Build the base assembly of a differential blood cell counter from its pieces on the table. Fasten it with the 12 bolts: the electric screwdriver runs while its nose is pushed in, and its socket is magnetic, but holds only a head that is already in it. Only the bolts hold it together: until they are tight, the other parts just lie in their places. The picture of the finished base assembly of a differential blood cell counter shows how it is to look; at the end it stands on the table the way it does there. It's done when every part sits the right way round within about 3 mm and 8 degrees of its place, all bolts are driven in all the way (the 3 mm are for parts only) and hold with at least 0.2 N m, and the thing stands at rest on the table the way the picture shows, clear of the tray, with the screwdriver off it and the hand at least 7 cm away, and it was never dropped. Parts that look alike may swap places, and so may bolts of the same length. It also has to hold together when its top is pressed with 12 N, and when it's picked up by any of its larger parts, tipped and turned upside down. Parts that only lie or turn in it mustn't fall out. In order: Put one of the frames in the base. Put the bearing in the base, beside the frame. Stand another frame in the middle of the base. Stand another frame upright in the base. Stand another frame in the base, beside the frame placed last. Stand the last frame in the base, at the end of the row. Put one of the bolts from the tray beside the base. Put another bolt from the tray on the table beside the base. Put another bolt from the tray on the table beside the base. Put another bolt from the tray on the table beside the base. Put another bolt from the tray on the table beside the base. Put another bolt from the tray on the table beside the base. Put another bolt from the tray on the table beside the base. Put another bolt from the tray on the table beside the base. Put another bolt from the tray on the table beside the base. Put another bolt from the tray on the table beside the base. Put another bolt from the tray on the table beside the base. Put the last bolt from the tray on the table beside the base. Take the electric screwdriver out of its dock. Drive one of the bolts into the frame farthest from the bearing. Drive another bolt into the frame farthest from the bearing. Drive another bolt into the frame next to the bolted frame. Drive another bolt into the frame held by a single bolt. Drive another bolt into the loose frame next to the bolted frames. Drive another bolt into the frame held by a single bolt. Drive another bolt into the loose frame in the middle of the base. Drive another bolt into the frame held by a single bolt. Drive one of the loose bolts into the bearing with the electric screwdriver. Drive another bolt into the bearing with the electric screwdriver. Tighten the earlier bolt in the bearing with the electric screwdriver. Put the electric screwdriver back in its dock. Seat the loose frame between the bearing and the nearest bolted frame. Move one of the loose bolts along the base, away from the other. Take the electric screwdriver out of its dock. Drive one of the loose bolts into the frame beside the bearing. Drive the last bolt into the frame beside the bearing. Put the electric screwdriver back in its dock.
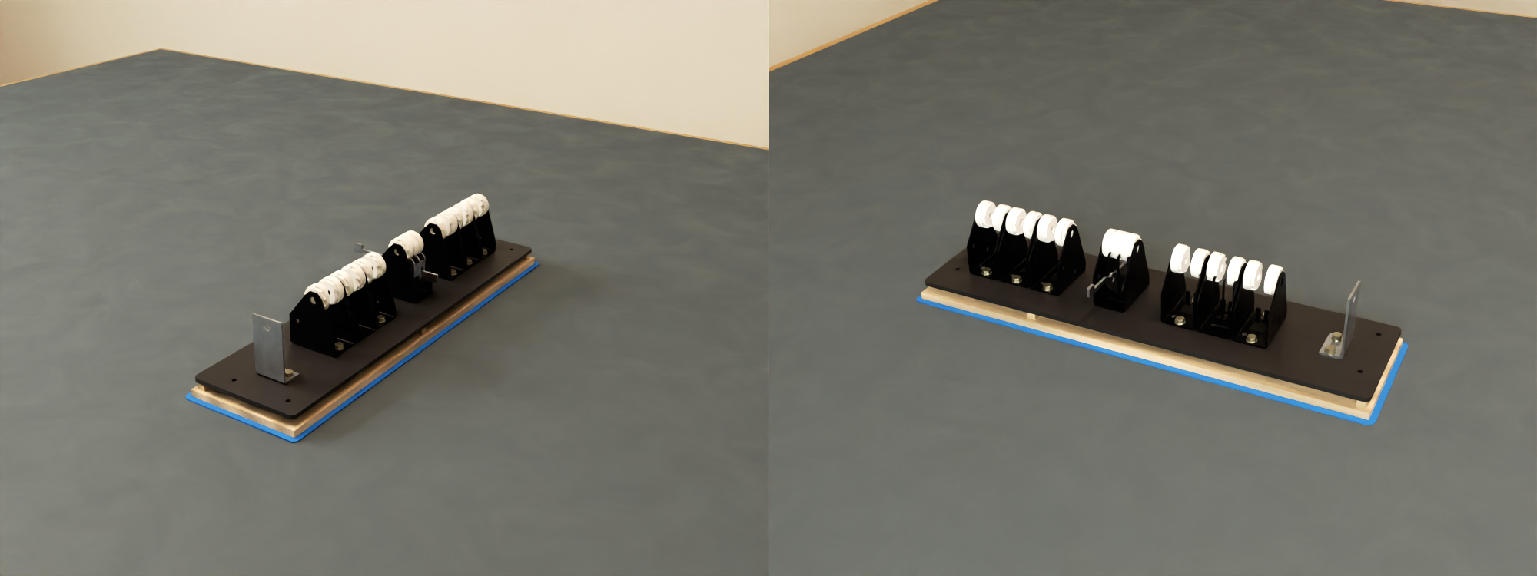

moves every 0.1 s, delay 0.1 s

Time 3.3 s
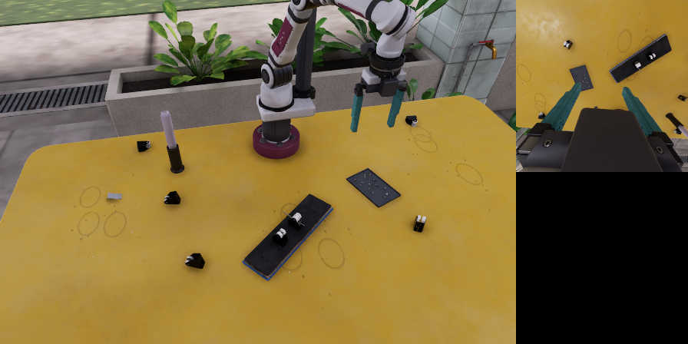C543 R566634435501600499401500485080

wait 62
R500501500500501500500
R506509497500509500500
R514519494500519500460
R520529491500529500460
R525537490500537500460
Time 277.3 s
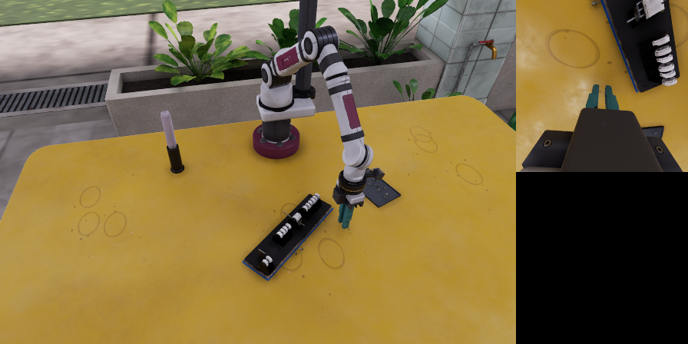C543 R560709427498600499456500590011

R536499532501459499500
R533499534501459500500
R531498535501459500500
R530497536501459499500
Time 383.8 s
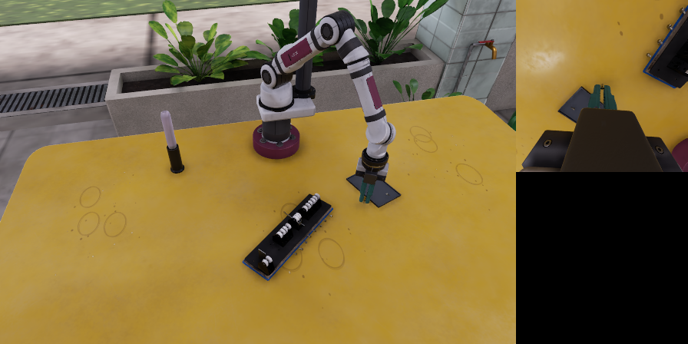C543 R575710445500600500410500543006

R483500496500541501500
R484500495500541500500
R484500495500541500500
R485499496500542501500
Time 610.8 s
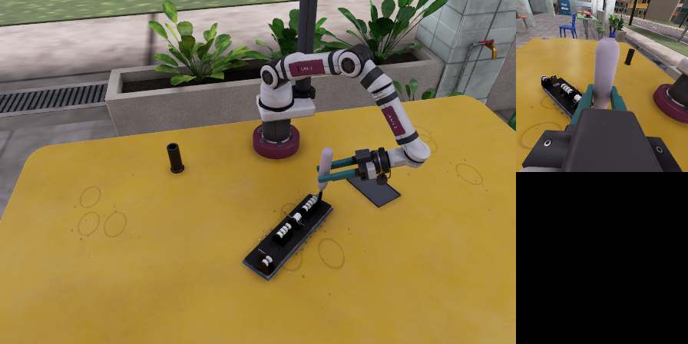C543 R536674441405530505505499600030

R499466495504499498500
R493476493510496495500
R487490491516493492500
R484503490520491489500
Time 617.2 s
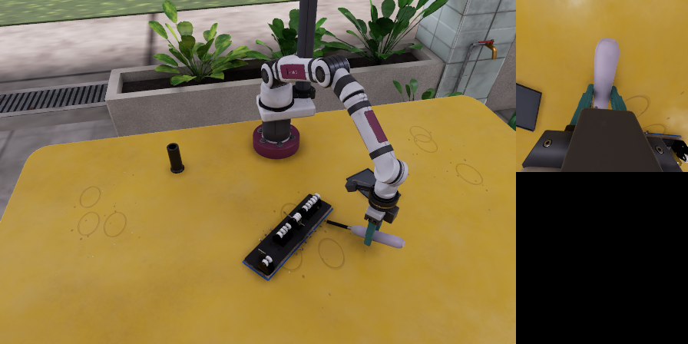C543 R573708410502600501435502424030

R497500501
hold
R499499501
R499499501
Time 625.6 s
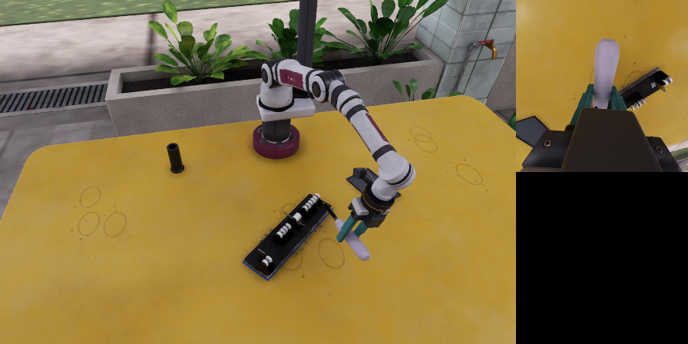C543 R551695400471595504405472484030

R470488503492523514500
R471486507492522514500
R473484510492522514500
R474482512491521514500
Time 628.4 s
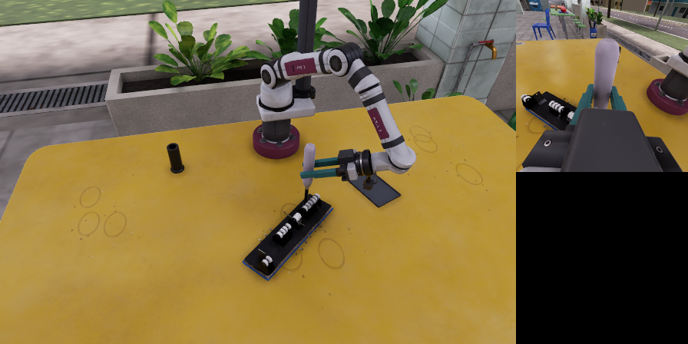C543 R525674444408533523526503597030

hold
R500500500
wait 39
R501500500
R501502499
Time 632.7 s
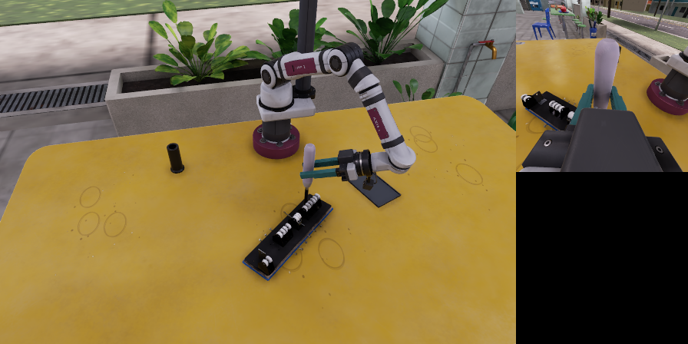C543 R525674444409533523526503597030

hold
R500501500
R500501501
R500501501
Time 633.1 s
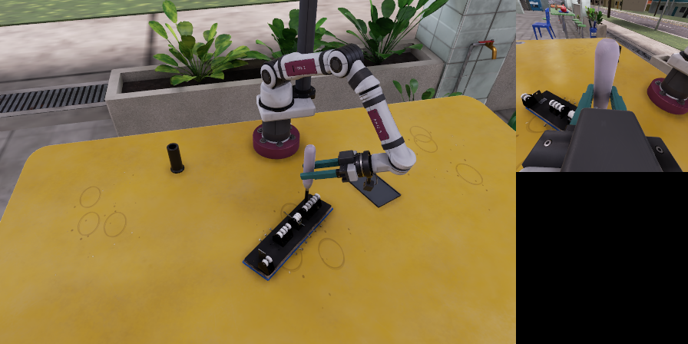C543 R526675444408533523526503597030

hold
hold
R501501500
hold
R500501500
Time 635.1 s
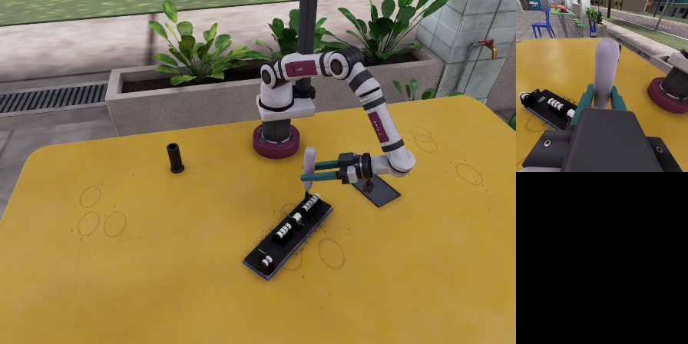C543 R526676444408533524526502597030

R500502500
R500503500
hold
R500502500
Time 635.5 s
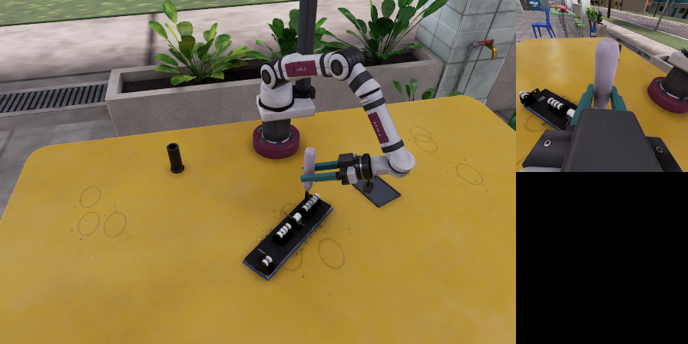C543 R526677444408533524526502597030

R500502500
R499503500
hold
hold
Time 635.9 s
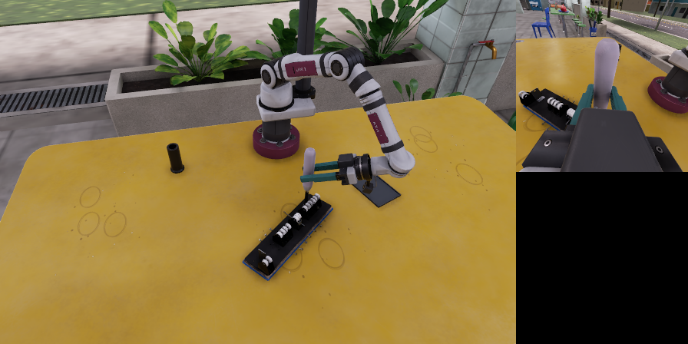C543 R526677444409533523526502597030

hold
R500502500
hold
hold
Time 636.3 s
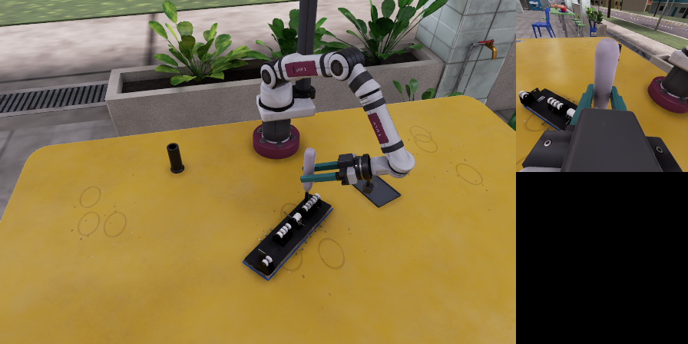C543 R526677444408533523526502597030

R500502500
hold
hold
R499502500
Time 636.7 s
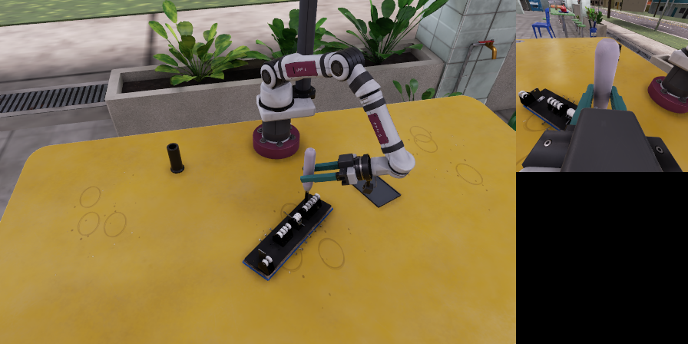C543 R526677444408533523526503597030

hold
R499502501
hold
hold
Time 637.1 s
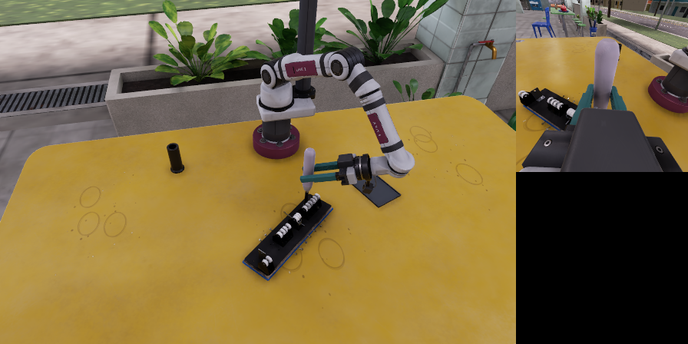C543 R526678444409533523525503597030

R499502500
hold
hold
R500502500
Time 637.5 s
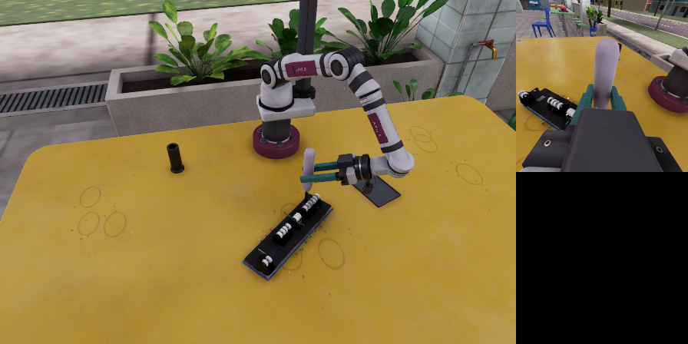C543 R526678444409533523526503597030

hold
hold
hold
hold
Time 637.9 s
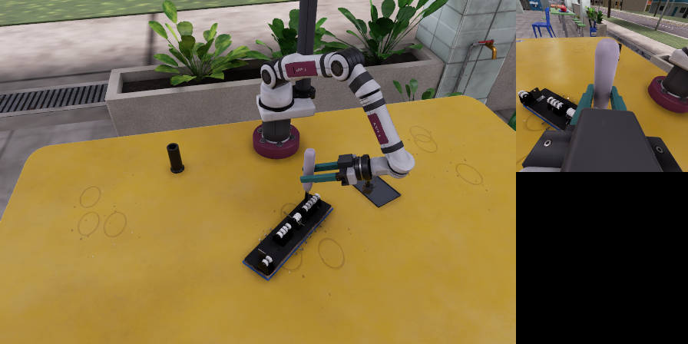C543 R526678444408533523526503597030

hold
hold
R499502500
hold
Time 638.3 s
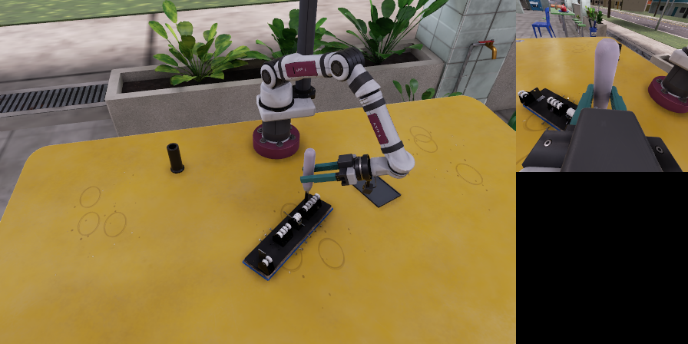C543 R526678444408533523526503597030

hold
hold
hold
hold
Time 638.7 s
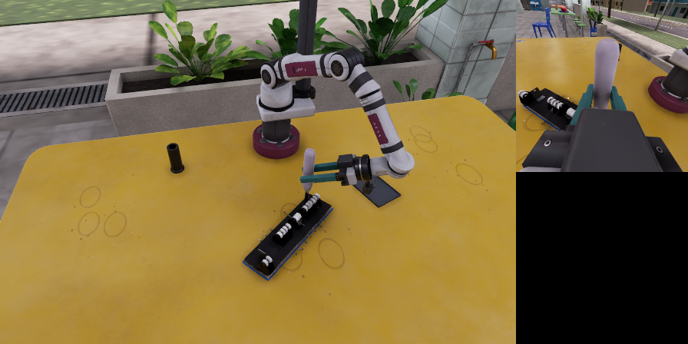C543 R526678444408533523525502597029

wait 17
R500500500
R500493501
R500484501
R500472501
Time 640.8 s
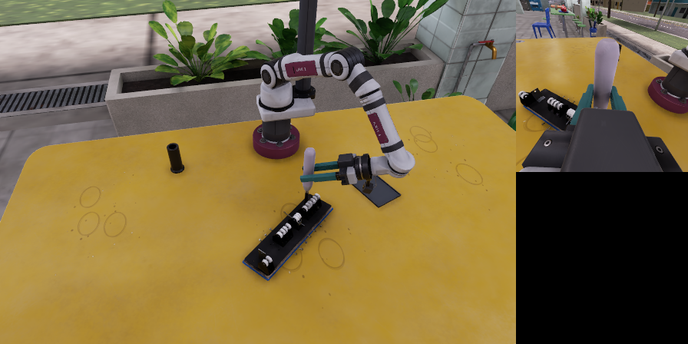C543 R525676444409533523525503597029

R499463502
R497464501505499498500
R494470498511498495500
R488480494517496492500
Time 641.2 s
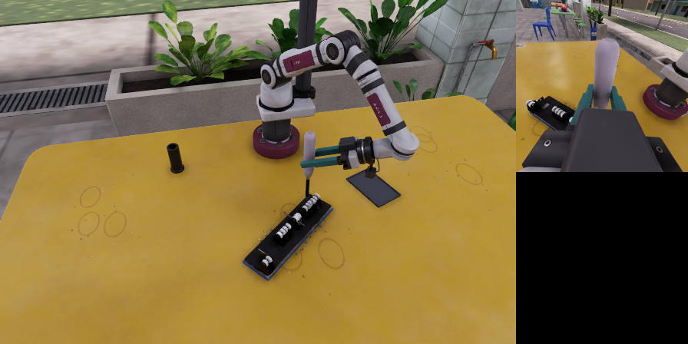C543 R525663444409535523525499597029

R484490491521494489500
R485499488522493486500
R487505486522491485500
R490510483521489485500
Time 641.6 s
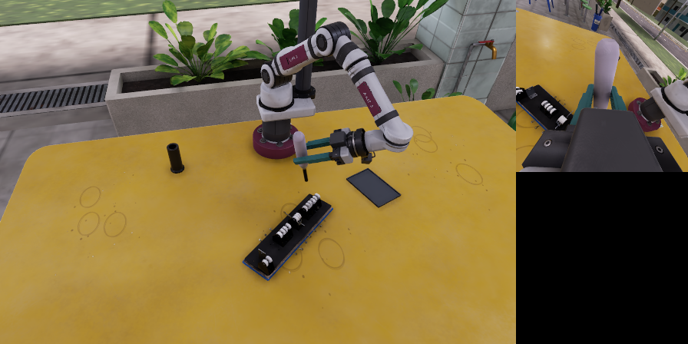C543 R518659440415544528511463592029

R493514480519488484500
R496518479518487483500
R499520478517486482500
R503521478516485482500
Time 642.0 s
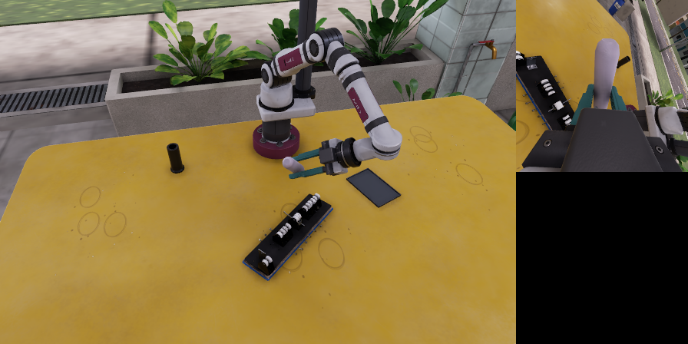C543 R516666431422556528483438576029

R507523478515484483500
R511525478514482483500
R514525479513482482500
R518523481512482482500
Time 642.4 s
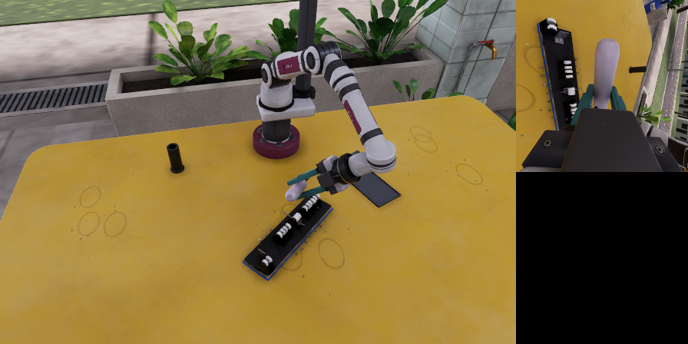C543 R519675423431568526453431555029

R522520483511481483500
R526519484510479483500
R529519485510479483500
R531517487509479483500
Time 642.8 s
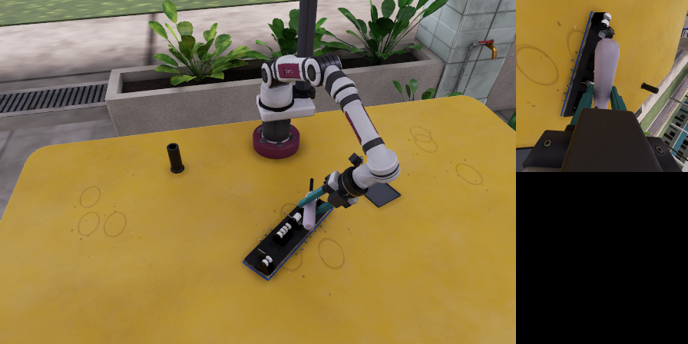C543 R528685415444580521424440525029

R532515489508478483500
R533512491507477483500
R534510492505477484500
R535508494504477484500
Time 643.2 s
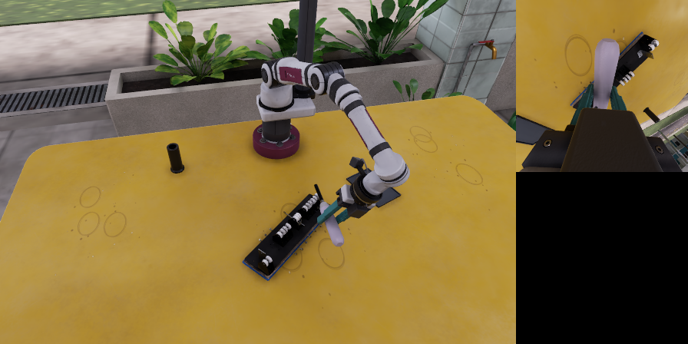C543 R542692410459590516409460490029

R536505494503477484500
R537503492500476484500
R537504490498476485500
R536503489496476486500
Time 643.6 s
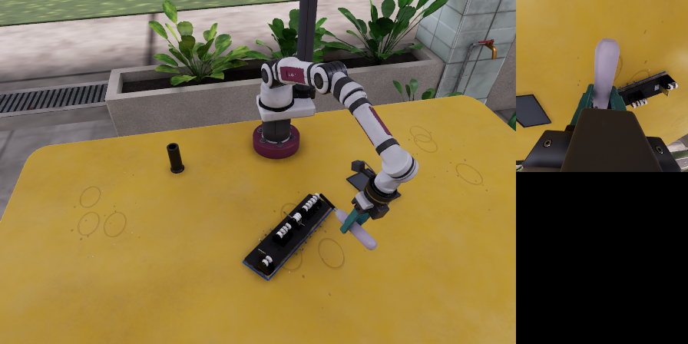C543 R559695406478597506414484452029

R533505489494477486500
R522513495495482489500
R511522502496488493500
R503522504498494496500
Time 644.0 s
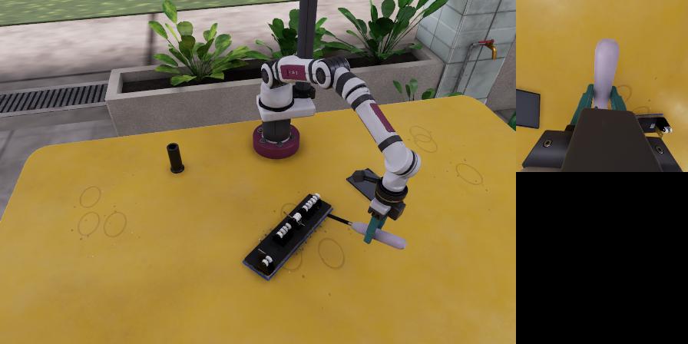C543 R571700403495600496430493428029

R499518504
R498510502
hold
hold
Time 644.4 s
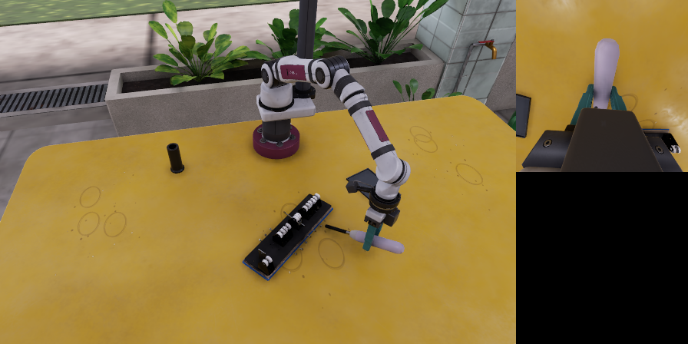C543 R571707404498600494433494426029

hold
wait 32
R498501500
R496503501
R495504501
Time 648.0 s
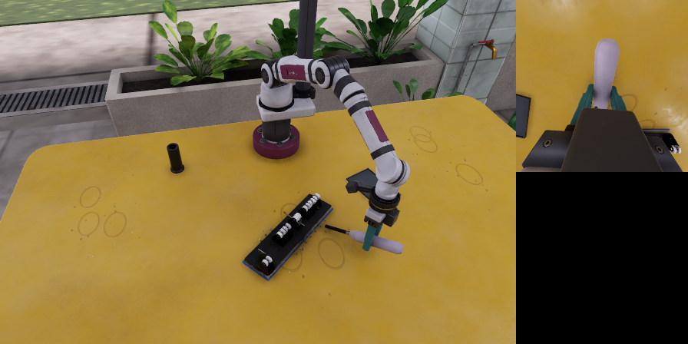C543 R570707404498600494433494426029

R495503502
R496501502
R497499502
hold
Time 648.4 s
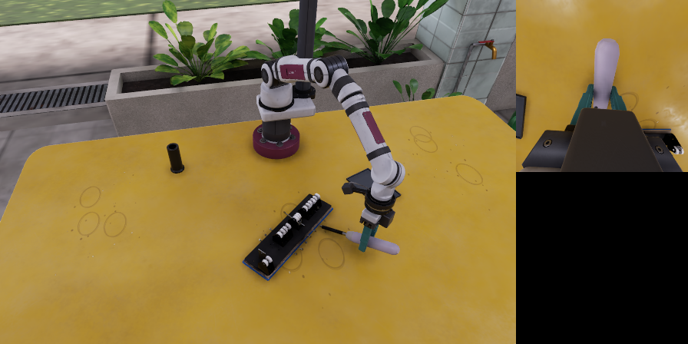C543 R568708405498600494432494426029

R499499501
R499500501
R498500501
hold
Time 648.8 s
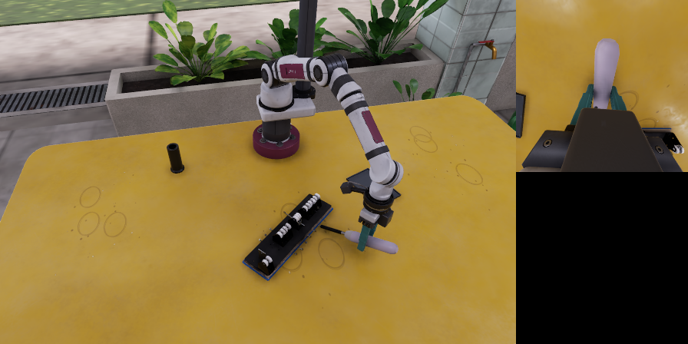C543 R568708405497600494433494426029

R499499501
hold
R499499501
hold
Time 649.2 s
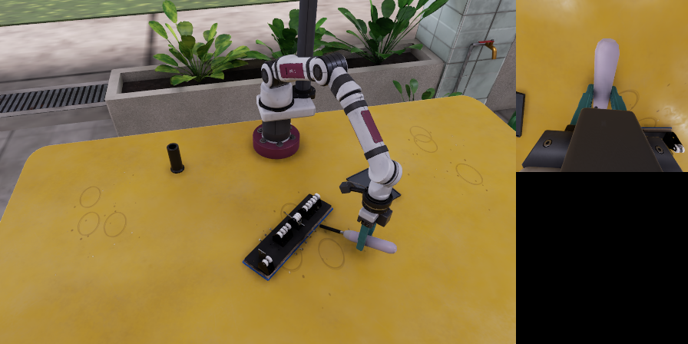C543 R567708406497600494433494426029

R499499501
hold
R501498499
R503498498
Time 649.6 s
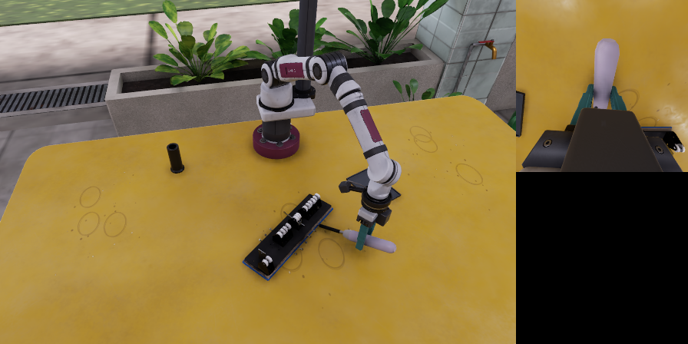C543 R567708406498600494433494426029

R505497496
R506497495
R507497494
R506497495
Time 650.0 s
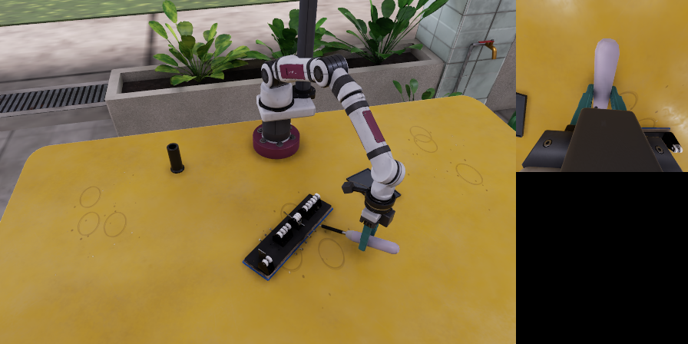C543 R569707404497600495433494426029

hold
hold
hold
hold
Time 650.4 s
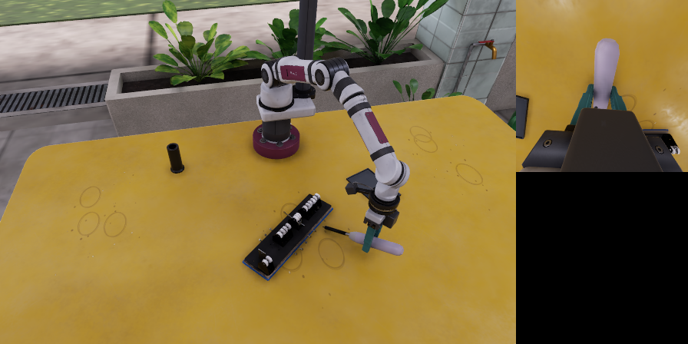C543 R570707403498600494433494426029

hold
hold
hold
hold
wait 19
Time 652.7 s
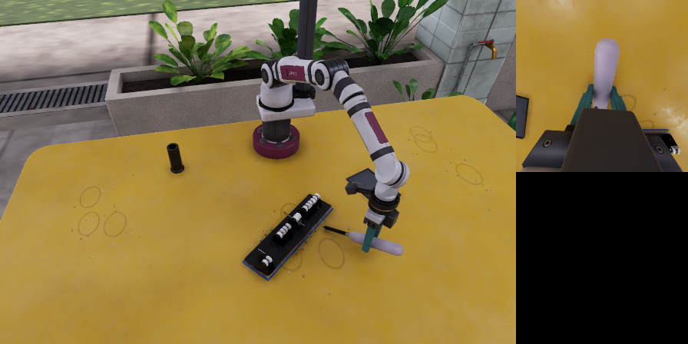C543 R570707403498600494433494426029

hold
hold
hold
hold
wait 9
